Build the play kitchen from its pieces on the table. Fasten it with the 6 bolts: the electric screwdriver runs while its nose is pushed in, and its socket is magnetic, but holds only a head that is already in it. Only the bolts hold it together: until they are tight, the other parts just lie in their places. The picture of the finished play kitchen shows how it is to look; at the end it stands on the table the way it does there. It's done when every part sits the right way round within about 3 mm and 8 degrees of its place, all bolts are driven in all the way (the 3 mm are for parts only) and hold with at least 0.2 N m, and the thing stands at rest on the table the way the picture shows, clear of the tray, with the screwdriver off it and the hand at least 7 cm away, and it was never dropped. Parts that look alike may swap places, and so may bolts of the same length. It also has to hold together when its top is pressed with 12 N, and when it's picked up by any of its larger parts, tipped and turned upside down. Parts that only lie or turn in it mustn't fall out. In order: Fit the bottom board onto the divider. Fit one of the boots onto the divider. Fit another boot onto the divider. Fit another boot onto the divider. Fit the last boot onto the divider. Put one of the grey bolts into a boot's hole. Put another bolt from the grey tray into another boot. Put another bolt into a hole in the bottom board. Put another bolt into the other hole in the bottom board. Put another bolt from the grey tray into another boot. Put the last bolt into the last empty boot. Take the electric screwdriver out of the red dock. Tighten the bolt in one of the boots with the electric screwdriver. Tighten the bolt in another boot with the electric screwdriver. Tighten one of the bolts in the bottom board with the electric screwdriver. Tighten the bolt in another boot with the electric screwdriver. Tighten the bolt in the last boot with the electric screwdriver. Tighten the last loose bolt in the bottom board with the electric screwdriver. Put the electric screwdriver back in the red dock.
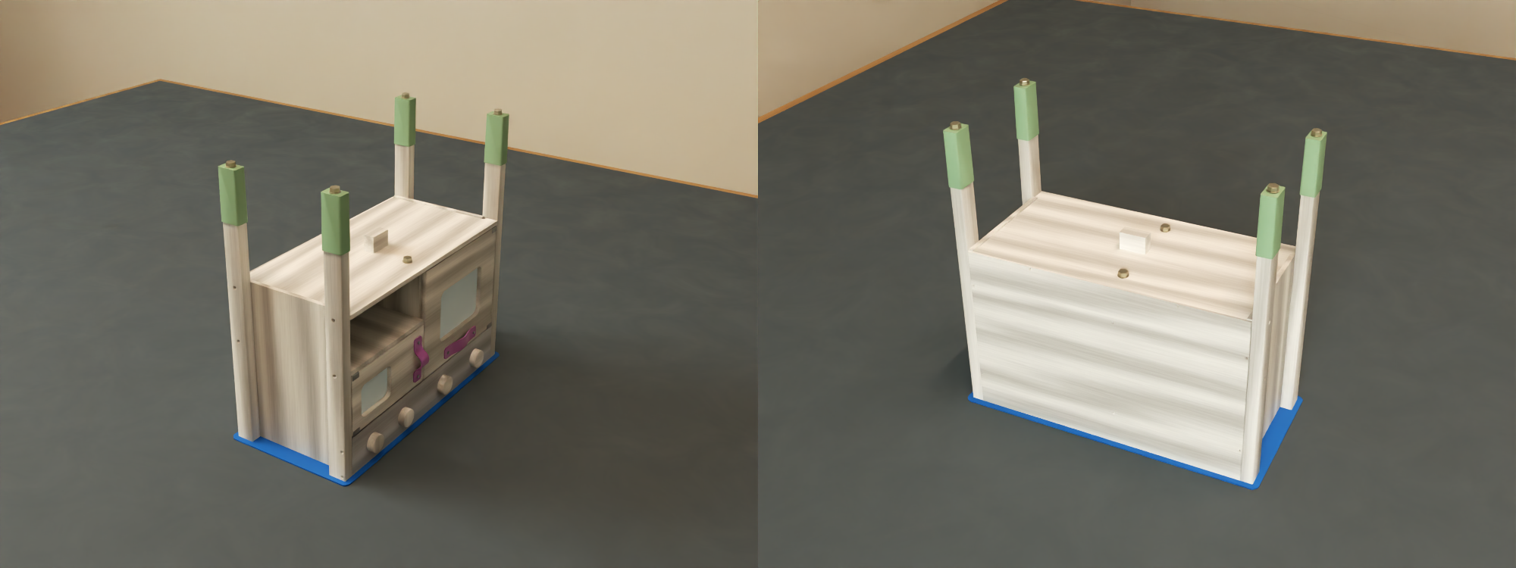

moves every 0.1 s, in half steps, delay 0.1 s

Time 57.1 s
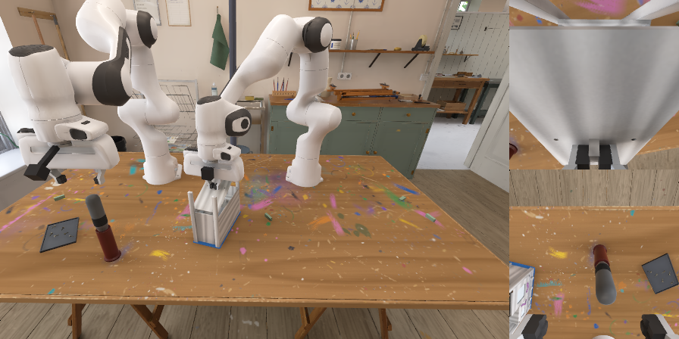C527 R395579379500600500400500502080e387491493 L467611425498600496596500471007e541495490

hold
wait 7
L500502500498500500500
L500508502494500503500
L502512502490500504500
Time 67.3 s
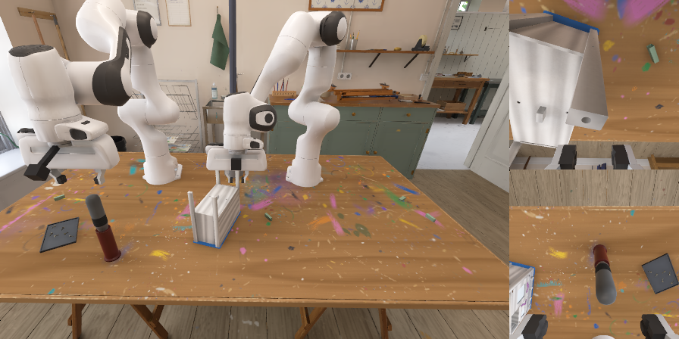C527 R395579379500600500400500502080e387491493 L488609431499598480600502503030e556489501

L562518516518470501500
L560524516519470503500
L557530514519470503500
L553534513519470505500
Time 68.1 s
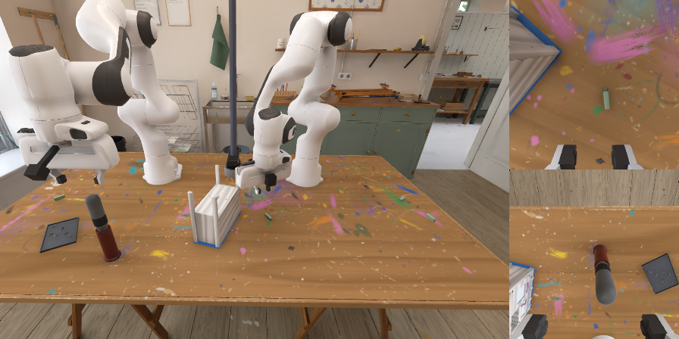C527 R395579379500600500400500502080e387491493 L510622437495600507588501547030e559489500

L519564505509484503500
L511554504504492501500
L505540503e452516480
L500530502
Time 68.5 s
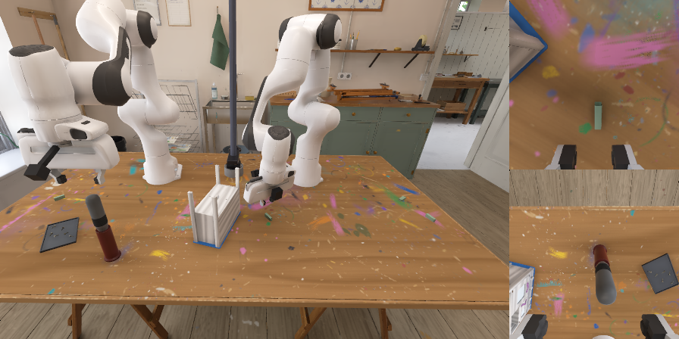C527 R395579379500600500400500502080e387491493 L513635437491599512583501556030e548492492

L498516500
hold
L500502500
hold
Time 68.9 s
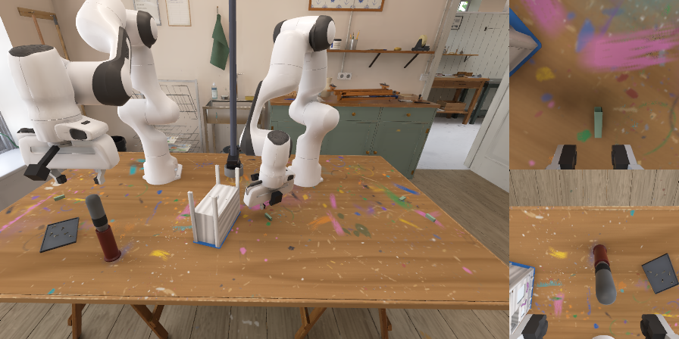C527 R395579379500600500400500502080e387491493 L513638438492599511583501555030e543494490

hold
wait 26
L502502500500500502494
L504506499502500502500
L506514497507500505500
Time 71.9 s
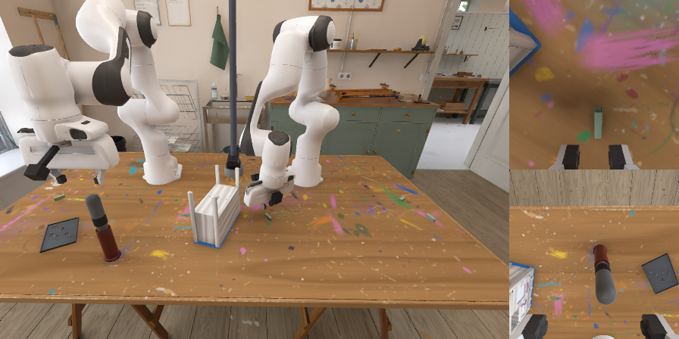C527 R395579379500600500400500502080e387491493 L513638438491599511583501555024e543494490

L508522497514500508500
L508526497518500511500
L504524499518502513500
L500524500518502513500
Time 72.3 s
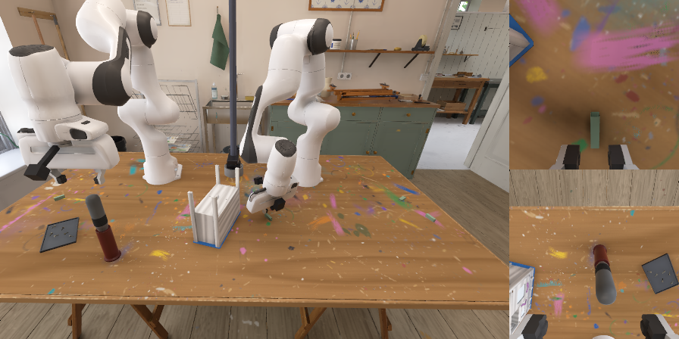C527 R395579379500600500400500502080e387491493 L515643437485596522583501555024e540497485

L502524502516500511500
L502522502510500508500
L502520500505500503500
L500518500
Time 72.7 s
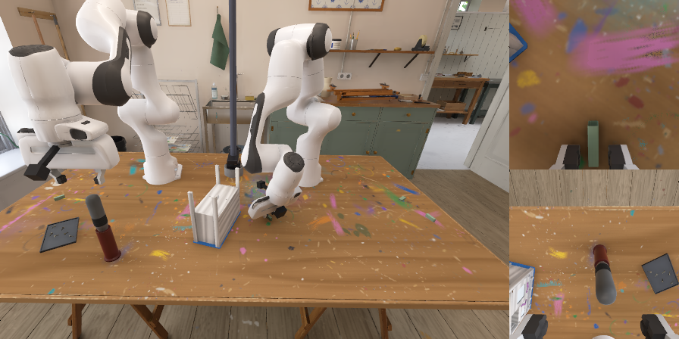C527 R395579379500600500400500502080e387491493 L515648437479593531584501554024e537501479

L500512500
L500506500
hold
hold
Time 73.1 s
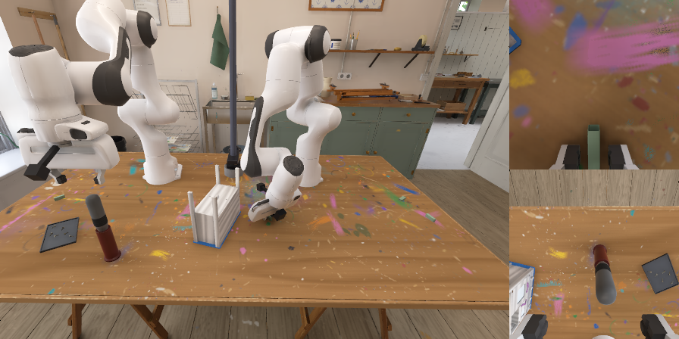C527 R395579379500600500400500502080e387491493 L515650437479593531584501554024e535503477

L500500500500498500476
hold
L500500500500500500500
hold
hold
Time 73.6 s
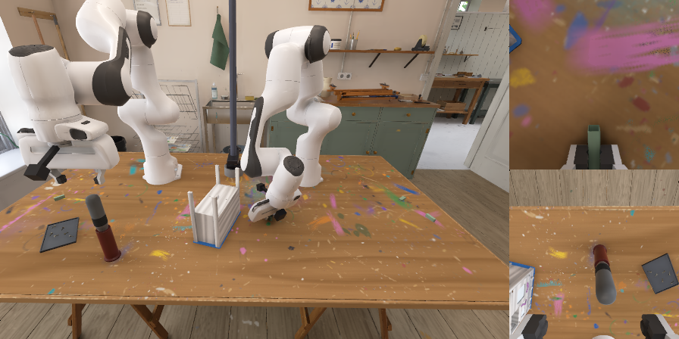C527 R395579379500600500400500502080e387491493 L515650437479593531583501555009e535503477

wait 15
L500492500
L500478500
L502460500
L504442499
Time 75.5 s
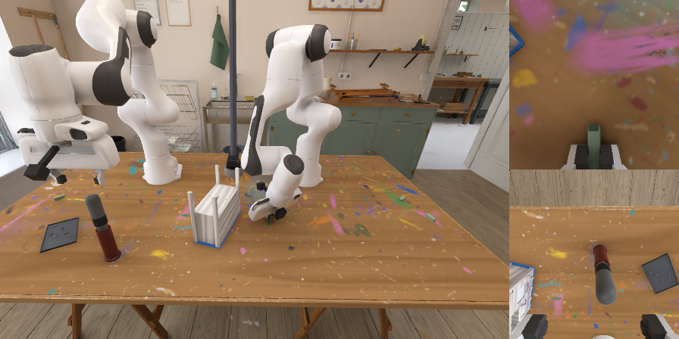C527 R395579379500600500400500502080e387491493 L515648437479593531584501555008e537501478

L506422501498496498500
L509406503495492497500
L511402502491488493500
L511404502488484490500
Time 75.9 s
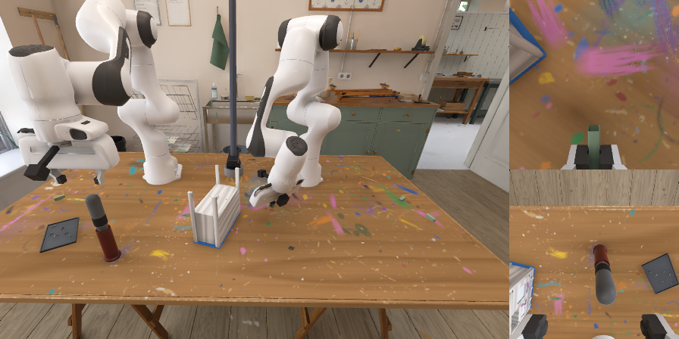C527 R395579379500600500400500502080e387491493 L516632437479594528582501558008e550493490

L509416503482482489500
L508430501477484486500
L504440499475486482500
L500444498473486482500
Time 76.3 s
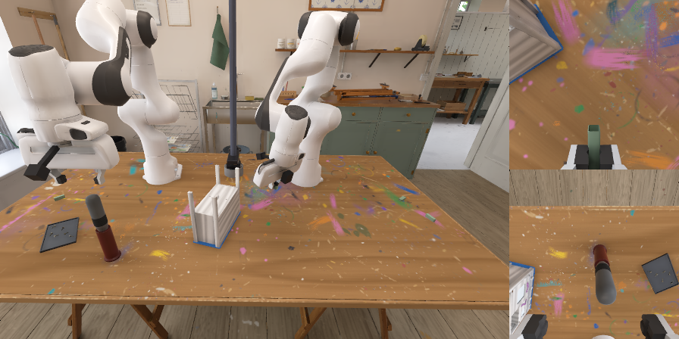C527 R395579379500600500400500502080e387491493 L518615438484598513574503567008e569488508

L498444502471486483500
L499442504471484485500
L493442507473484484500
L486442511475482484500
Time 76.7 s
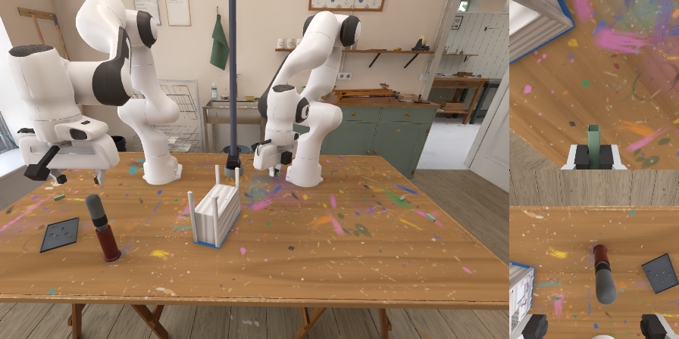C527 R395579379500600500400500502080e387491493 L518602438496600491566509574008e576489524

L474448517475482482500
L465454518475482482500
L457466522477482482500
L455476524477482482500
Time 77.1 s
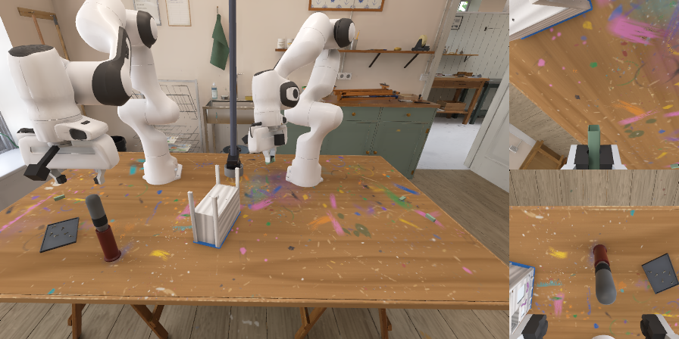C527 R395579379500600500400500502080e387491493 L513591441511595472557517580008e576492537

L457490524478482479500
L461496521480482477500
L459500519482482477500
L457502520482484477500
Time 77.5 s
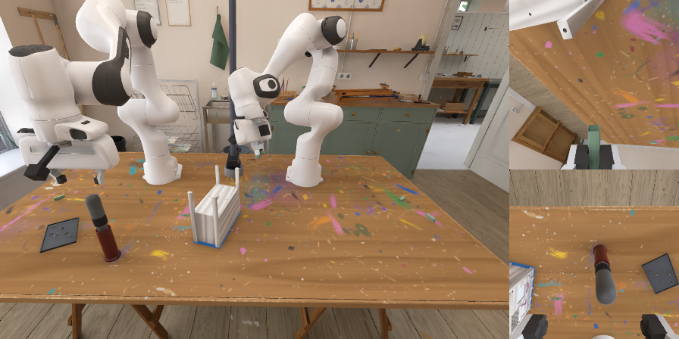C527 R395579379500600500400500502080e387491493 L504588446530587460548523585008e568492539

L451502521483482474500
L445500520485480474500
L441500520489478473500
L437500521492476475500
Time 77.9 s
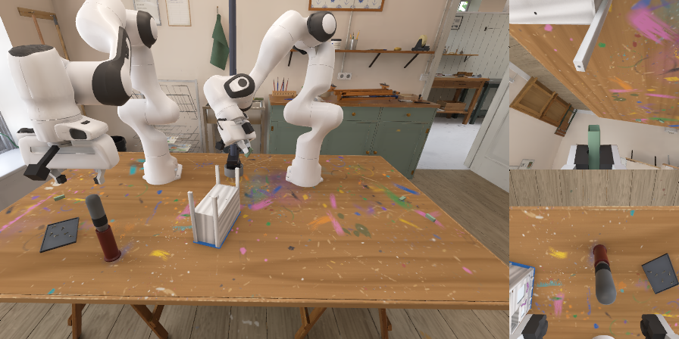C527 R395579379500600500400500502080e387491493 L494589450550574455540526588008e556490528

L429498514492478475500
L422496505493478473500
L422504497494482475500
L426514494497486480500
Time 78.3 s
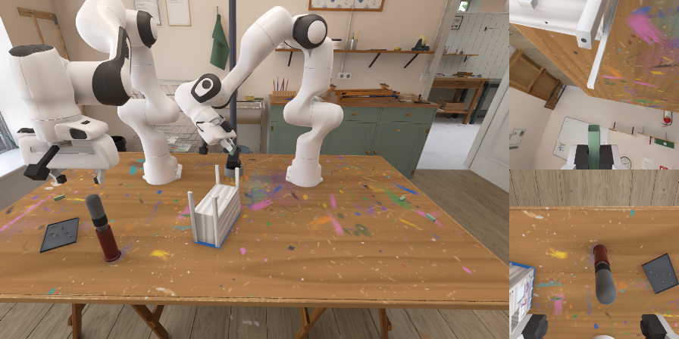C527 R395579379500600500400500502080e387491493 L478588453568561461529526592008e542493497

L449530497498492486500
L476544500498496490500
L494542501
L503530504
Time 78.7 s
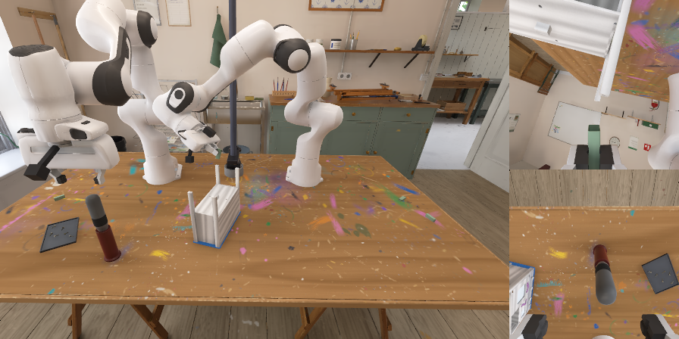C527 R395579379500600500400500502080e387491493 L467593453577553465524526593008e528505479

L505514503
L502506502
hold
hold
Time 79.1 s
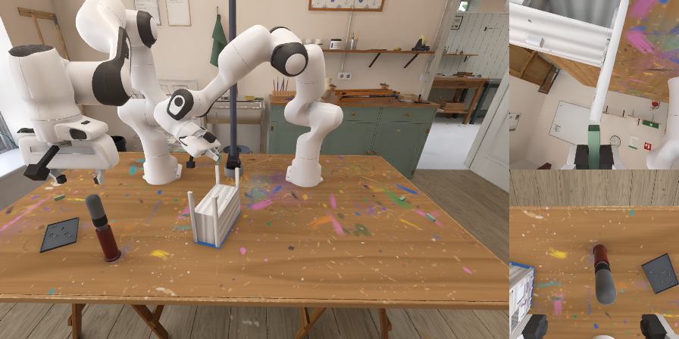C527 R395579379500600500400500502080e387491493 L468597453578552465525526593008e527507478

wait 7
L500502500
L498504502
L498506502
L498506502
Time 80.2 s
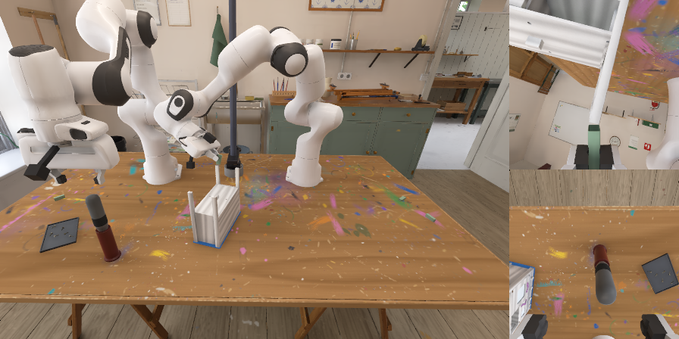C527 R395579379500600500400500502080e387491493 L468598453578553465525526593008e527507478

hold
L500504500
L498504498
L495504497
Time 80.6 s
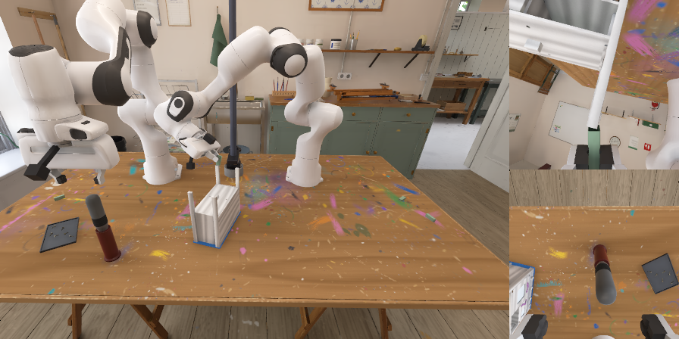C527 R395579379500600500400500502080e387491493 L468599453577553465525526593008e526507478

L493502497
L493502497
L493502497502500498500
L493502495507502493500
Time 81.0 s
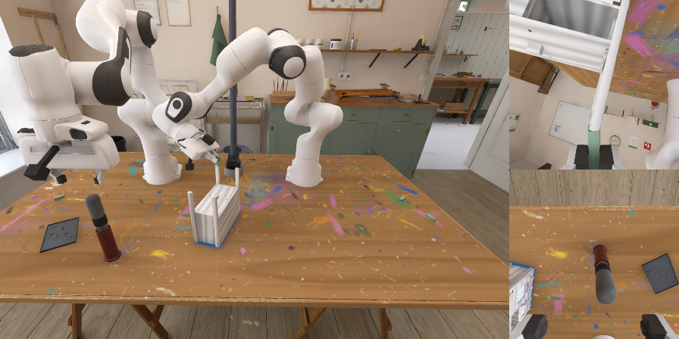C527 R395579379500600500400500502080e387491493 L467599453578552465525525594008e525508477

L493500495510502488500
L493500495511504484500
L493498495513504482500
L493500497513502482500
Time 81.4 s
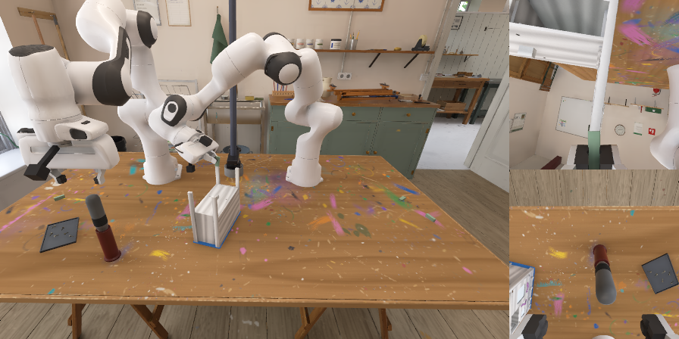C527 R395579379500600500400500502080e387491493 L466600453583546468529514595008e522512475

L495500497513502483500
L498502498511502484500
L498502498508500488500
L500506500
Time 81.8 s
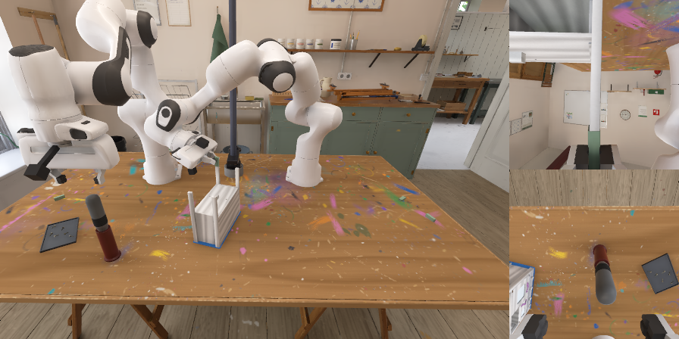C527 R395579379500600500400500502080e387491493 L466600452588538472530501595008e517517473

hold
hold
hold
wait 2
Le487478545
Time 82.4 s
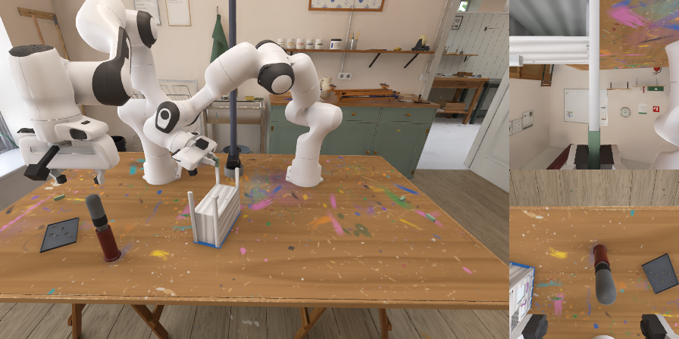C527 R395579379500600500400500502080e387491493 L466601452589537472530500595008e516519472

hold
L500498500
hold
hold
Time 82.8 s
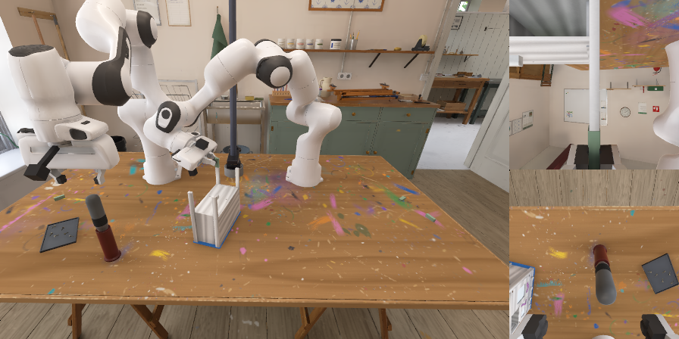C527 R395579379500600500400500502080e387491493 L466601452589537472530500595008e515516478

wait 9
L500504500
L500508500
L500510500
L500510500
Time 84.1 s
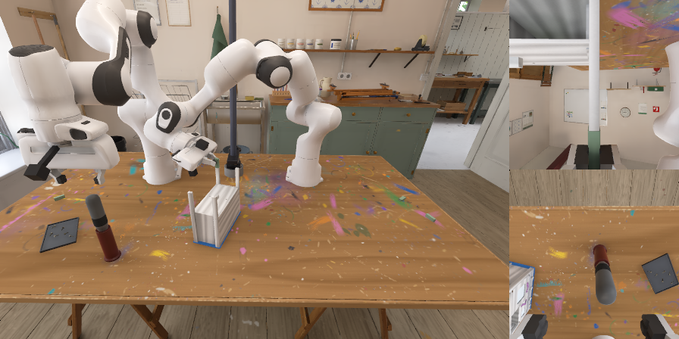C527 R395579379500600500400500502080e387491493 L466601452589537472530500595008e514516478

L500512500
L500512500
L500512500
L500512500
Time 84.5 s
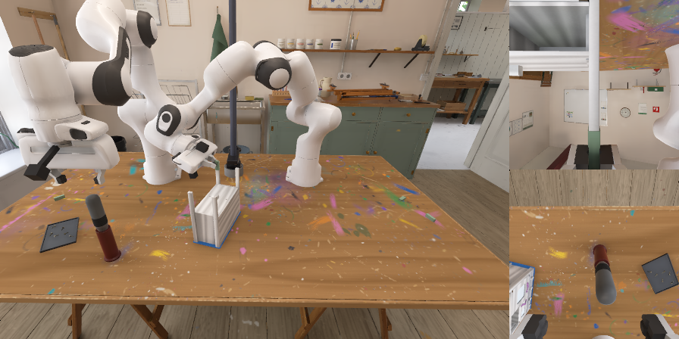C527 R395579379500600500400500502080e387491493 L466604452589537472530500595008e514518477

L500512500
L500510500
L500510500
L500512500
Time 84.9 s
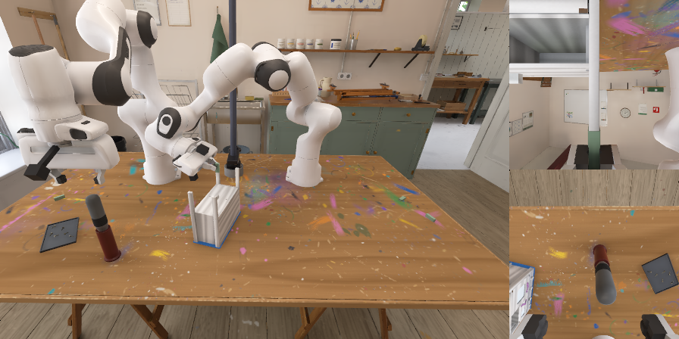C527 R395579379500600500400500502080e387491493 L466606452589537472530500595008e513519477

L500512500
L500510500
L500510500
hold
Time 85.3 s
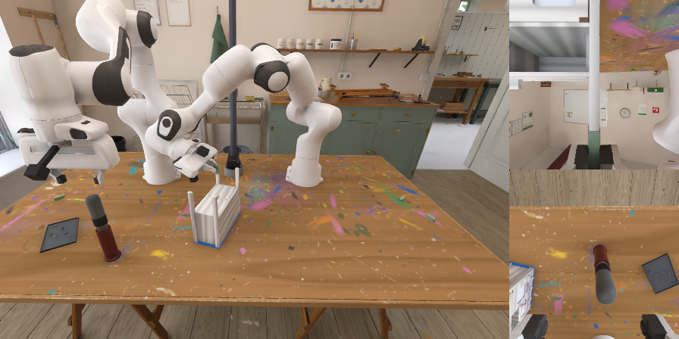C527 R395579379500600500400500502080e387491493 L466608452589537472530501595008e512519476

L500500500
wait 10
L502500500500500500514
hold
hold
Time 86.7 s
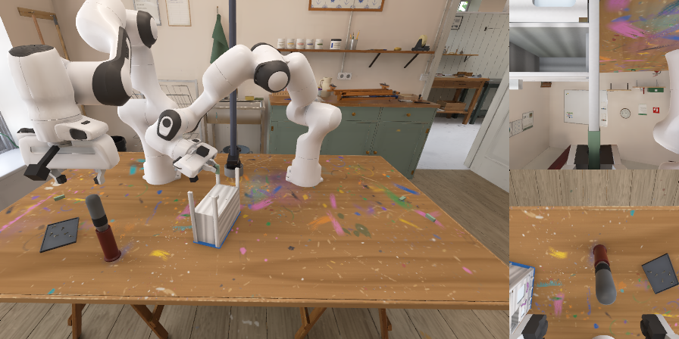C527 R395579379500600500400500502080e387491493 L466608452589537472530500595008e513519476

hold
hold
hold
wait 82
L498496500
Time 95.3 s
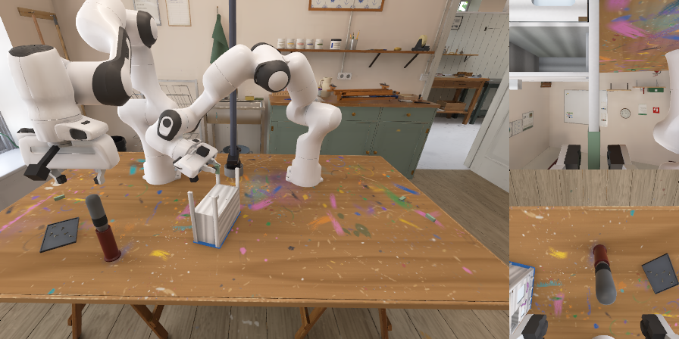C527 R395579379500600500400500502080e387491493 L466608452589537472530500595022e513519476

L496484501
L492464501
L490442504
L503436504
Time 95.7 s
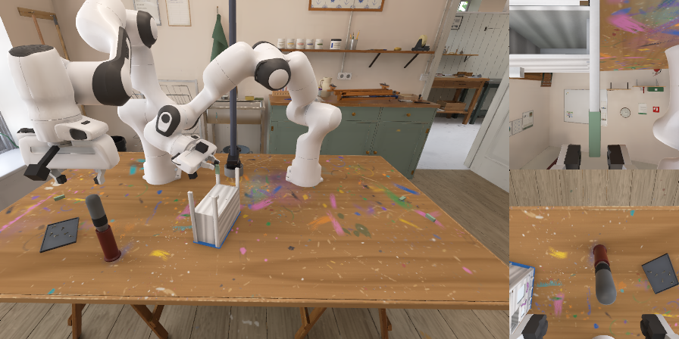C527 R395579379500600500400500502080e387491493 L465603452589537472530500595022e513518477

L541448503500496502500
L577470499500490502500
L594486494501486504500
R500500500 L600496493503482506500
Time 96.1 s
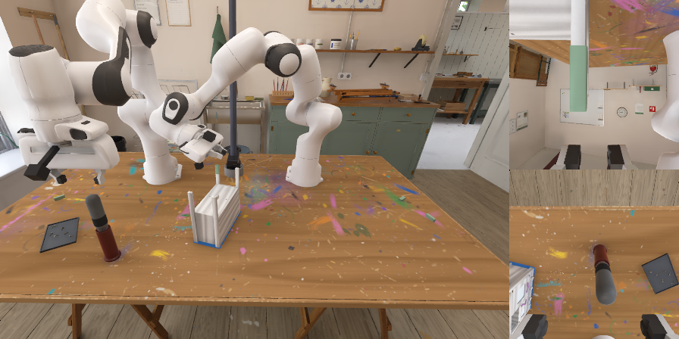C527 R395580379500600500400500502080e387491493 L475593453589538476526501597022e521509481

L604500492503478508500
L604502492502474510508
L602502491500472512500
L598504491500468514500
